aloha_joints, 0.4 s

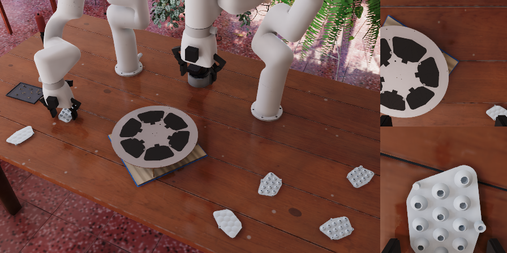R joints 12 11 -18 145 8 25 -28, 451 -376 22, 0 0 -100, -28 96 0, 78. L joints 39 -27 -7 126 -3 81 -147, 357 161 326, 0 0 -100, 0 100 0, 89. Camera 1195 552 1015, -64 -32 -70, -44 90 0
[0.673, -0.471, -0.122, 2.204, -0.056, 1.406, -2.567, 1.00, 0.214, 0.187, -0.312, 2.527, 0.132, 0.442, -0.493, 0.88]

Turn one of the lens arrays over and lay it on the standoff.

[0.673, -0.471, -0.122, 2.204, -0.056, 1.406, -2.567, 1.00, 0.210, 0.202, -0.306, 2.528, 0.145, 0.424, -0.503, 0.88]
